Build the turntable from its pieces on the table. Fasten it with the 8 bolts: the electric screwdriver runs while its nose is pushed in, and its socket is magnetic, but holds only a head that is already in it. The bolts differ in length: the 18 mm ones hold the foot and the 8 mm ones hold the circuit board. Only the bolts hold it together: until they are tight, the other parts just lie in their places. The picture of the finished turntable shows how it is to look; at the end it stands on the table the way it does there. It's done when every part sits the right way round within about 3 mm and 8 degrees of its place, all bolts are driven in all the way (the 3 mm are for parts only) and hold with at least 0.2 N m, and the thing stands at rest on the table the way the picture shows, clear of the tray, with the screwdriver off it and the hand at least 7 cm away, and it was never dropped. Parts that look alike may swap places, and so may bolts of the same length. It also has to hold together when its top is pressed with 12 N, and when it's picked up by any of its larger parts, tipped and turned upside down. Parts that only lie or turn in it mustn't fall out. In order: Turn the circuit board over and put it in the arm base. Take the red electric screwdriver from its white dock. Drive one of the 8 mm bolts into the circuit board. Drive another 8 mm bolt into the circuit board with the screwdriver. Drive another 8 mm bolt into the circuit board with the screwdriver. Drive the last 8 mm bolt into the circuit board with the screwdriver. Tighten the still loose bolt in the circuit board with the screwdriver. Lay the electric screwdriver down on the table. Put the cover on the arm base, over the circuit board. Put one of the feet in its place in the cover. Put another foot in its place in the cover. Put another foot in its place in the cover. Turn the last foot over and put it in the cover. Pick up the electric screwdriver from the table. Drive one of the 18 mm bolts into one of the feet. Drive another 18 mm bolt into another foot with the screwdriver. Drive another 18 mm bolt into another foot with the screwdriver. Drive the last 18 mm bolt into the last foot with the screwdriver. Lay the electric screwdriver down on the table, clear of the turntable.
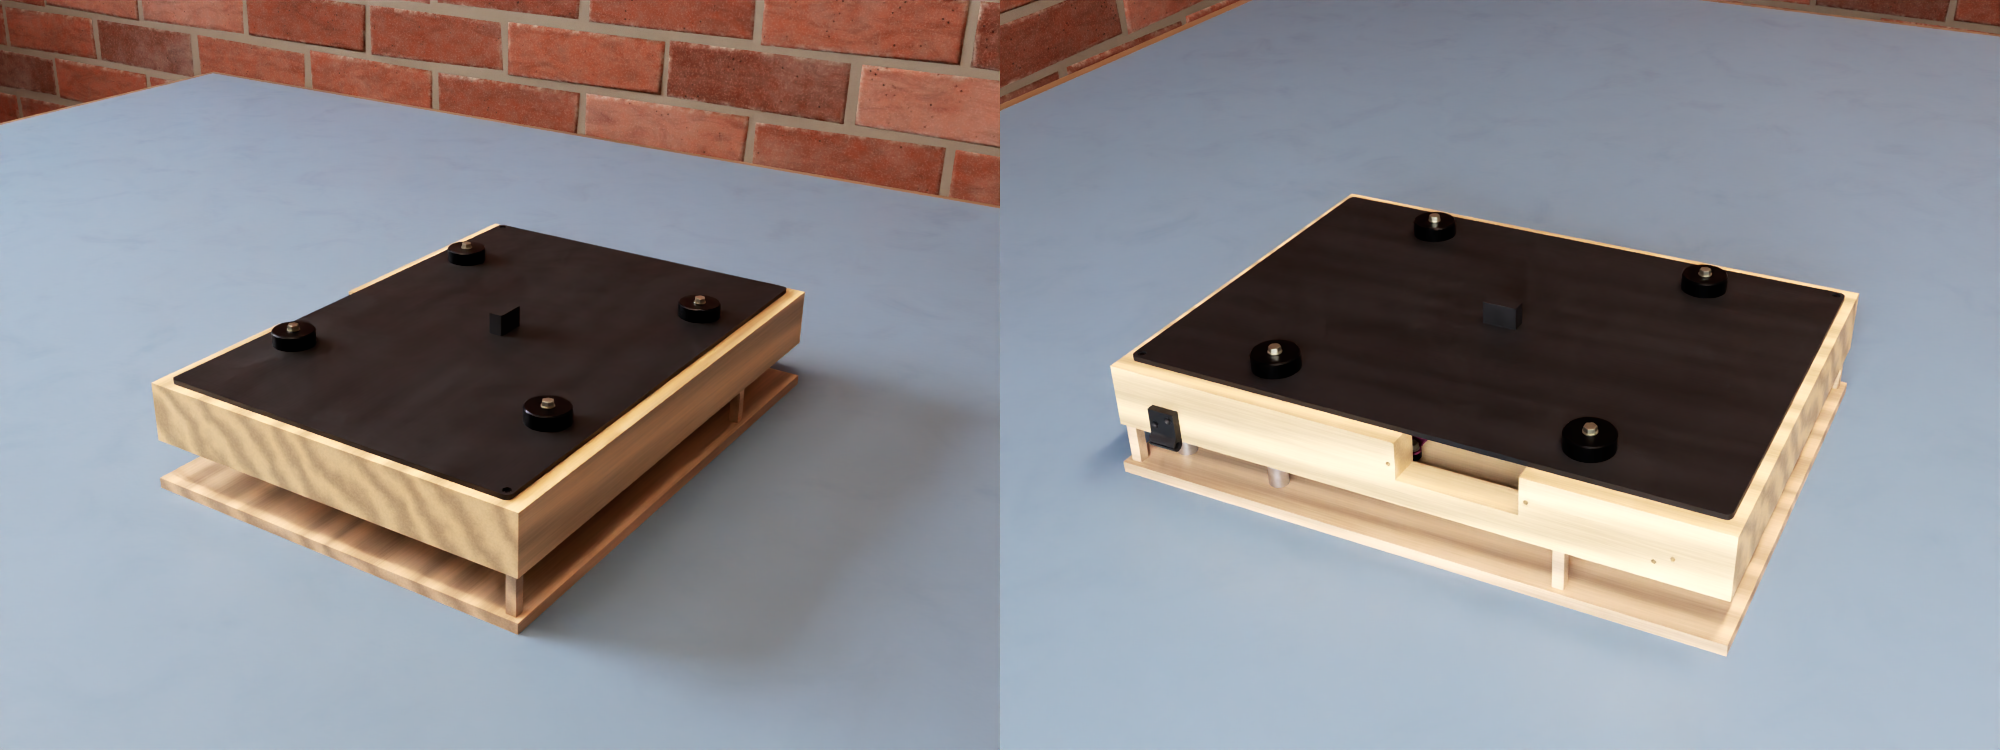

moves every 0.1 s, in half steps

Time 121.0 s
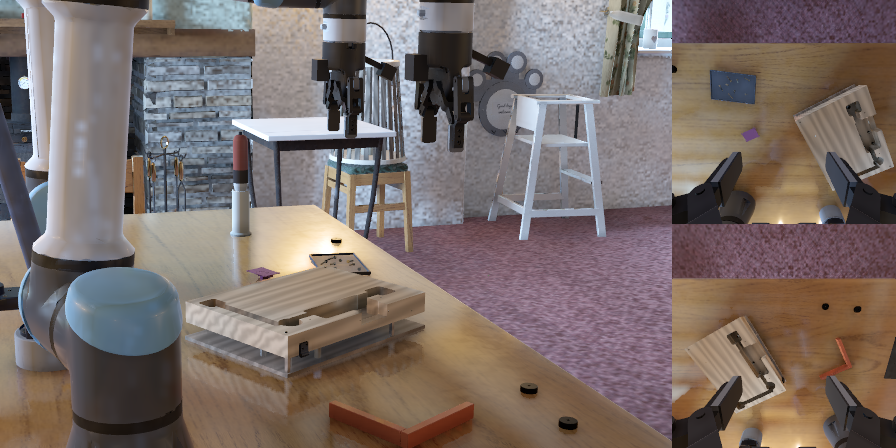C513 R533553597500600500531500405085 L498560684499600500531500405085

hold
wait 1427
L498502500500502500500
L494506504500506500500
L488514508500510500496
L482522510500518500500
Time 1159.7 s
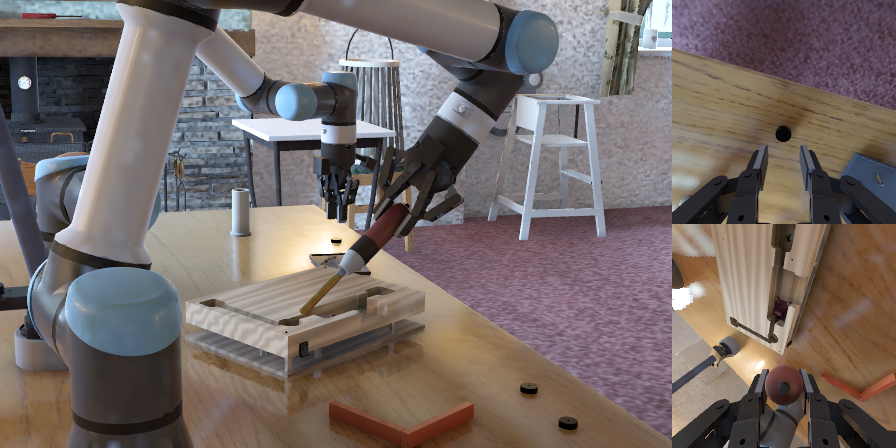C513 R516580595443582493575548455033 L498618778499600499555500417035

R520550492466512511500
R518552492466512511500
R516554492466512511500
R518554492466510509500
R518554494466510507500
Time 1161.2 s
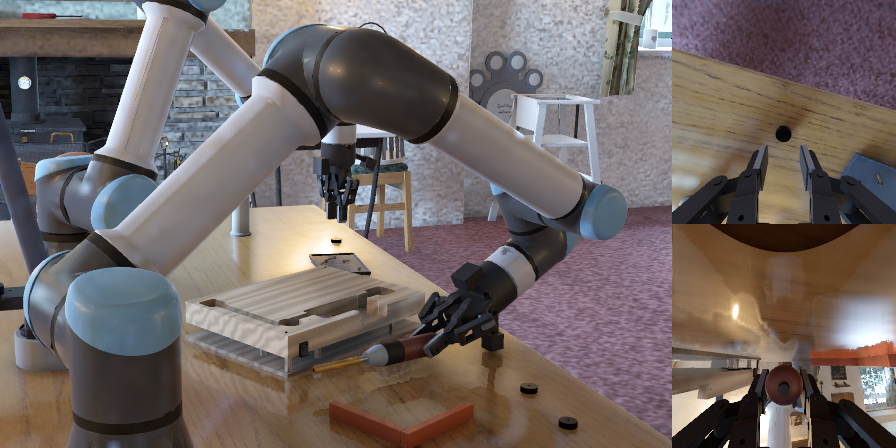C513 R528624590426547452555500416033 L498618778499600499555500417035

R502510500
hold
hold
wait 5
R500504500
R500508500
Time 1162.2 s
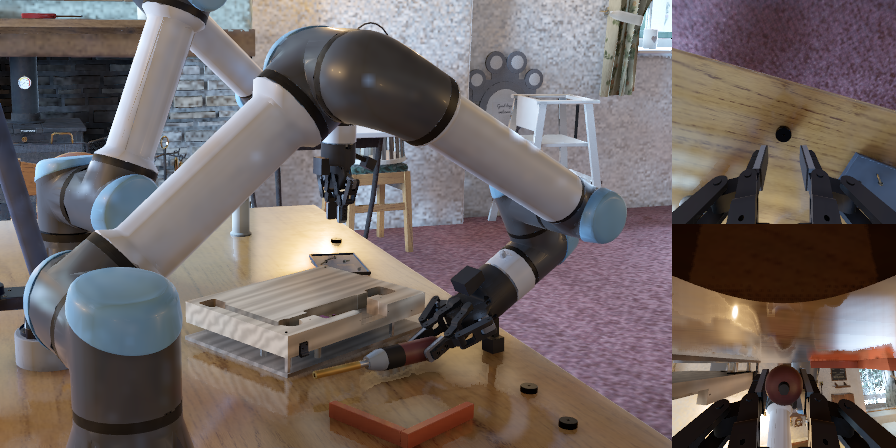C513 R529626590427548452555500416033 L498618778499600499555500417035

R500510500
R500508500
R498508500
R498506500
R500508500
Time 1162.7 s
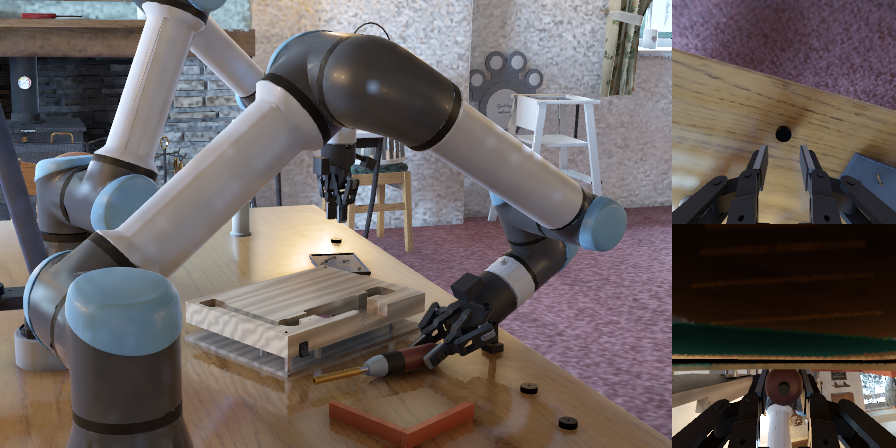C513 R529628590426547452555500416032 L498618778499600499555500417035

R500498500
R500498500500500500500
hold
hold
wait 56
R498500498
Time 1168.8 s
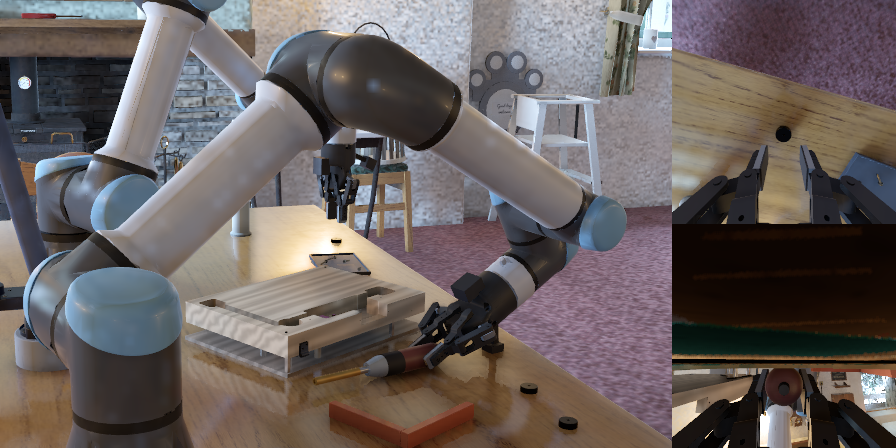C513 R529628590426547452555500416033 L498618778499600499555500417035

hold
R500502500500500500515
R500502500
hold
hold
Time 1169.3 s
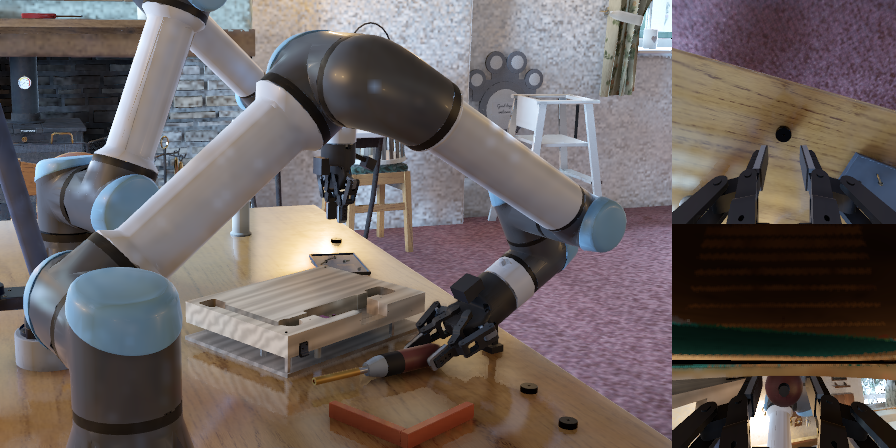C513 R528628590426547452555500416048 L498618778499600499555500417035

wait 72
R500496500
R500486500
R500472498
R502458494
R504450488502500496500
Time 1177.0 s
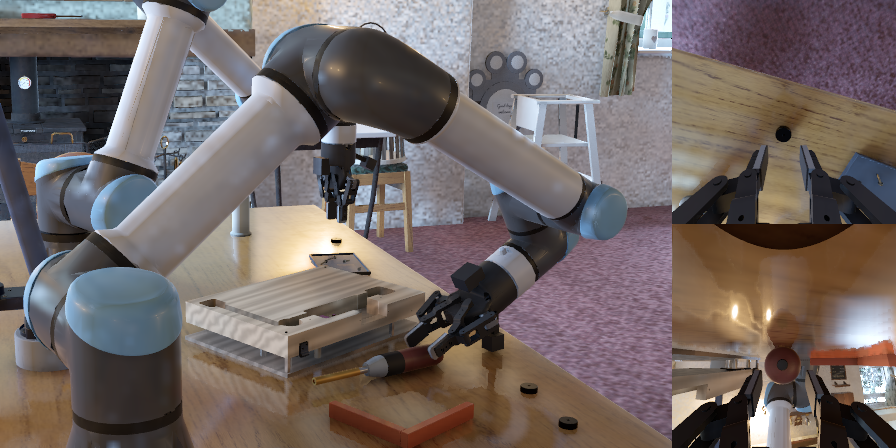C513 R528623589426547452555500416048 L498618778499600499555500417035

R506452476502500494500
R509460460502502490503
R513474440504502486503
R517480424506502482496
R520486414508504480500
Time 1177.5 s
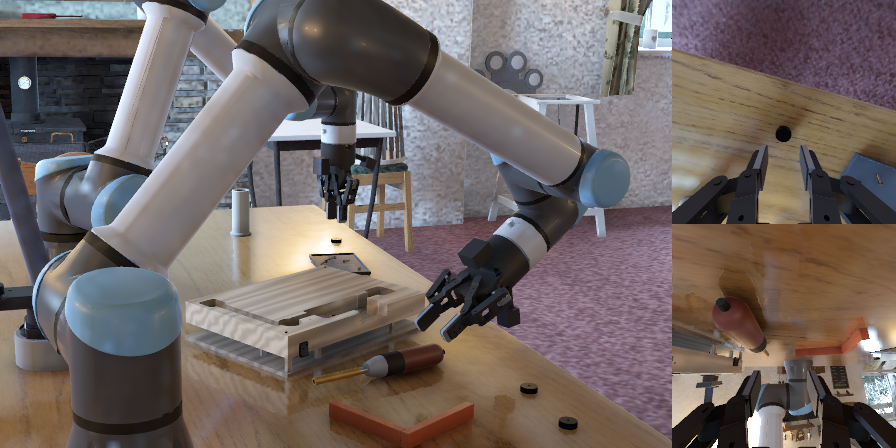C513 R532613576431557455553497415045 L498618778499600499555500417035

R520486408508504476497
R522486404508504476500
R522486404508502476500
R522486406508502476500
R522486406508504476497
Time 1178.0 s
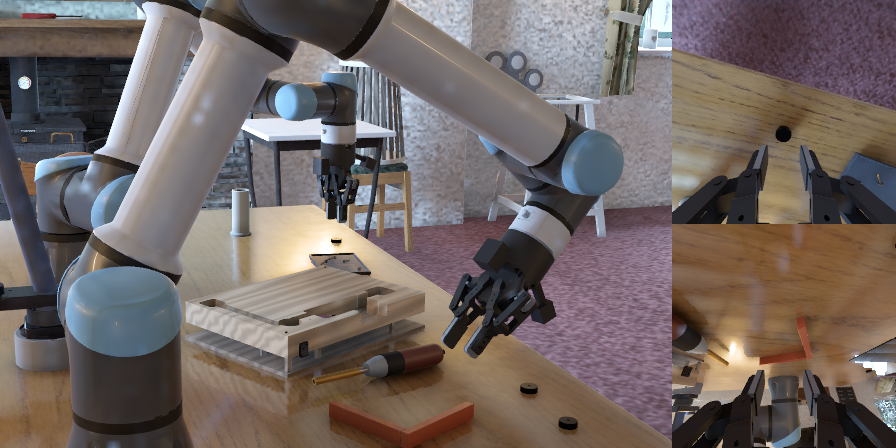C513 R538610550443574463548494413043 L498618778499600499555500417035

R522486404508504476500
R522486404510504476500
R522486406510504476500
R522486406508504476497
R524486406508504476500
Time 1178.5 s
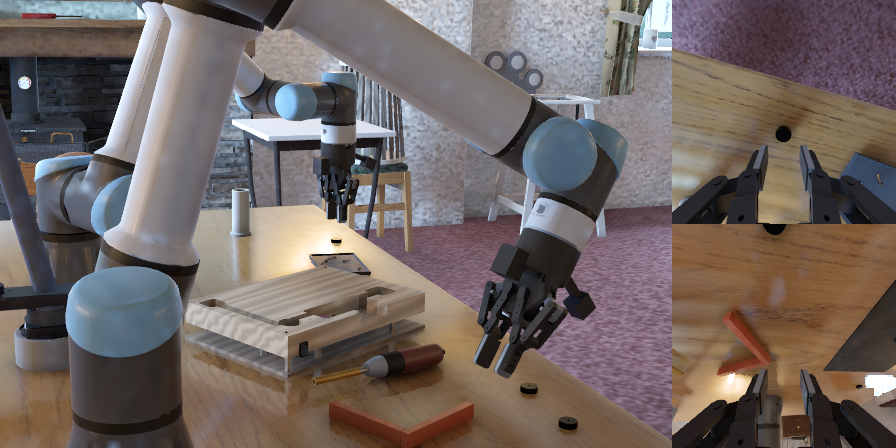C513 R544606524459587474542493410037 L498618778499600499555500417035

R524486404510506476500
R522486404510506478500
R522486404508504478497
R524488406508504478500
R524488408510506478500
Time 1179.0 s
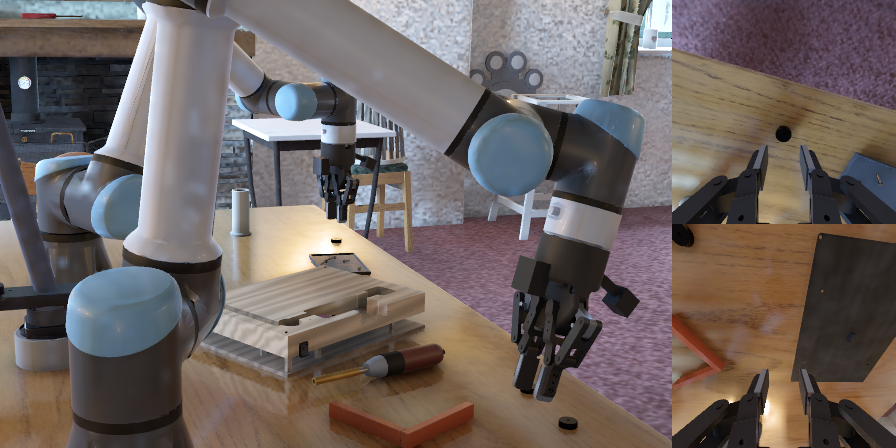C513 R549603500475595484537494407034 L498618778499600499555500417035

R522488406510506478500
R522486404510506478497
R522486406510506478500
R522492410510506480500
R515510428508504484500
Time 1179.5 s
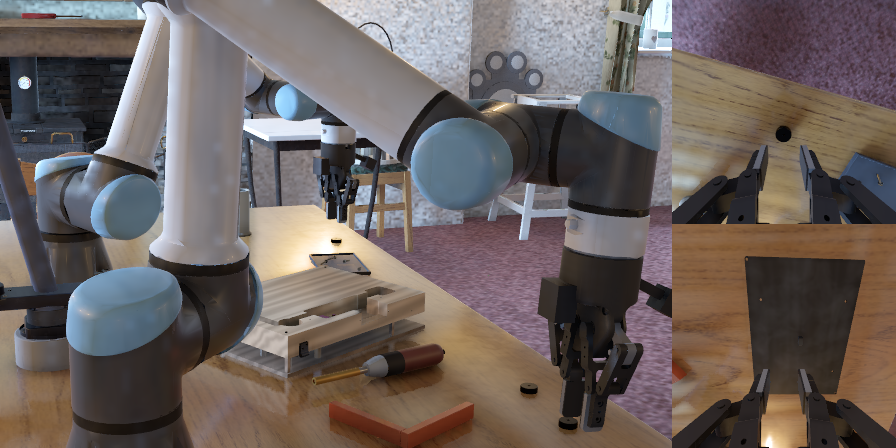C513 R555599474493600496530498405031 L498618778499600499555500417035

R511526448506504488500
R506532474
R502526494
R500514500
hold
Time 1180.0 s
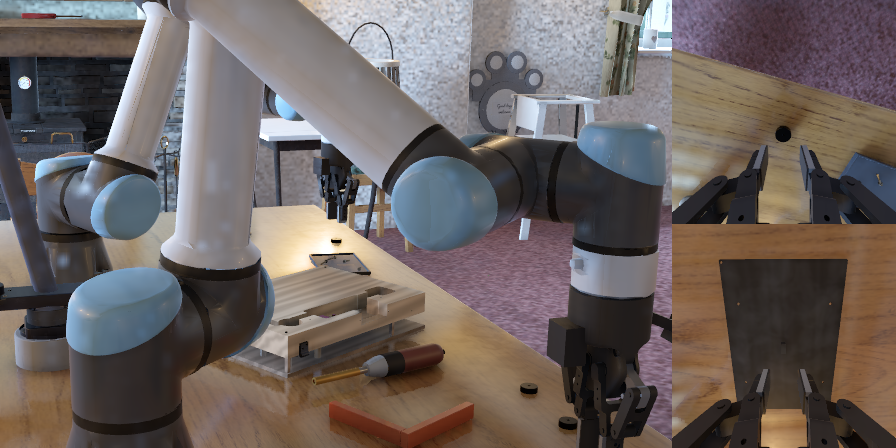C513 R558605465500600500528500404031 L498618778499600499555500417035

hold
hold
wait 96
R500500500500500500503
R500510500
R500520500500500500493
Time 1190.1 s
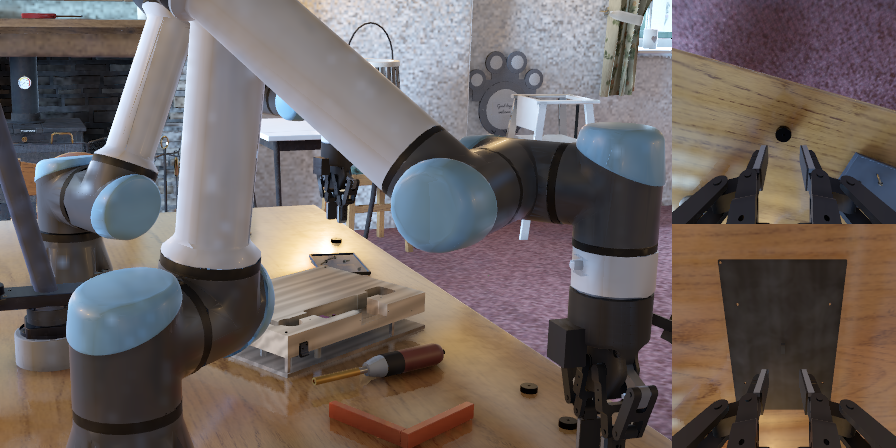C513 R558605465500600500528500404034 L498618778499600499555500417035

R500536502
R500548502500500500489
R498558502
R500558500
R500550502
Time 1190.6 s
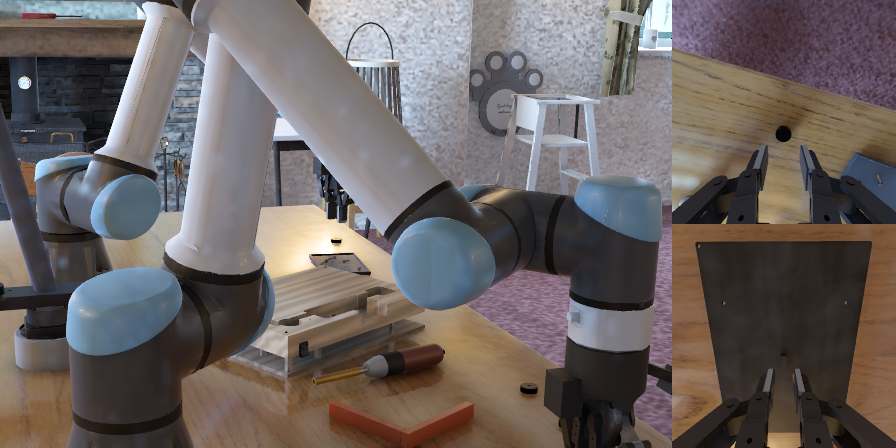C513 R558618465500600500528500404020 L498618778499600499555500417035

R500536502
R500526500
R498522500
R500518500
R500516500
